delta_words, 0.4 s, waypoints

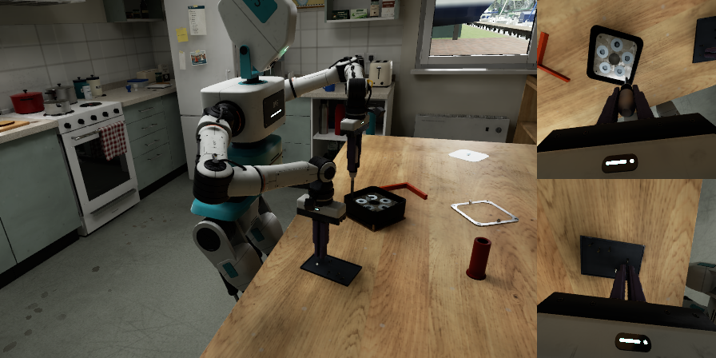R 122 616 898, 0 100 0, -81 0 59, 6. L 268 457 1172, 0 100 -1, -59 -1 -81, 29. Base. Camera 650, -2 39 92, 100 5 0

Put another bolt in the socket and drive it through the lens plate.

R left 3 down 19 near 4 cw 1 open 2 L right 1 down 5 tipaway 0 close 29 B500500500
